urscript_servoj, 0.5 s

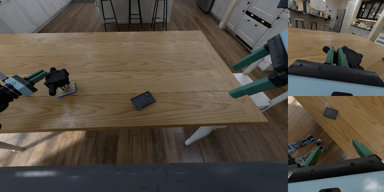R joints 119 71 -57 129 -71 89 2, 404 -251 1049, 22 37 -91, 87 -50 1, 102. L joints 43 58 -9 76 -33 37 -90, 620 491 881, 87 -50 -5, -50 -87 0, 15. Torso joints 361. Base. Head -1 54. Camera 203 -1 1252, 59 -1 -81, -2 -100 0
servoj([2.0692, 1.2426, -1.0014, 2.2516, -1.2332, 1.5529, 0.0320]) # right
rq_move(18) # right
servoj([0.7435, 1.0118, -0.1542, 1.3309, -0.5797, 0.6384, -1.5721]) # left
rq_move(220) # left
set_torso([0.361])
set_base([0.000, 0.000, 0.0000])
set_head([-0.0184, 0.9431])

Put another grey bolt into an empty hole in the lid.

servoj([0.7439, 1.0222, -0.1542, 1.3421, -0.5775, 0.6314, -1.5610]) # left
set_base([0.000, 0.000, 0.0002])
